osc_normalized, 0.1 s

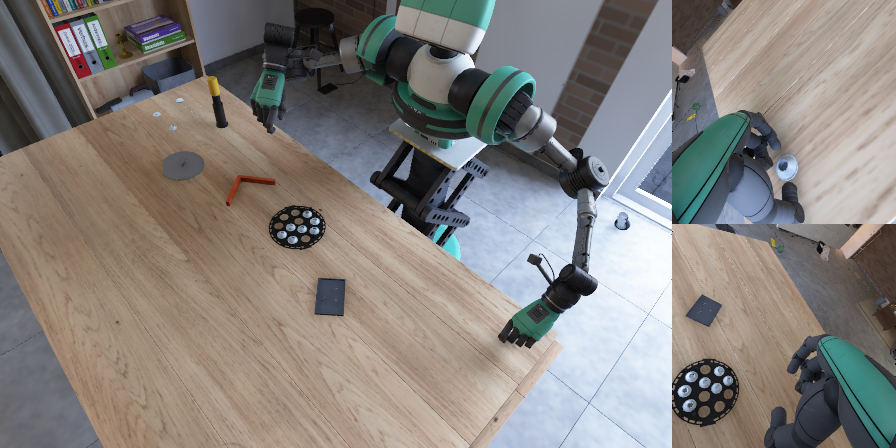R 490 -181 1094, 0 0 -100, 85 53 0, 26, tips 16 18 107, 17 76 108, 6 44 74, -10 40 66, -21 39 60. L 324 554 762, 0 0 -100, -98 20 0, 26, tips 16 -19 107, 17 -75 108, 6 -43 74, -10 -40 66, -21 -40 59. Base. Camera 1018 608 1774, -45 -48 -75, -73 68 1

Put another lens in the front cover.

[0.000, 0.000, 0.000, 0.000, 0.000, 0.000, 0.44, 0.000, 0.000, 0.000, 0.000, 0.000, 0.000, 0.000, 0.000, 0.000, 0.000, 0.000, 0.000, 0.000, 0.000, 0.000, 0.003, 0.003, -0.009, 0.000, 0.000, 0.000, 0.47, 0.000, 0.000, 0.000, 0.000, 0.000, 0.000, 0.000, 0.000, 0.000, 0.000, 0.000, 0.000, 0.000, 0.000, 0.000, 0.000, 0.000, 0.000]
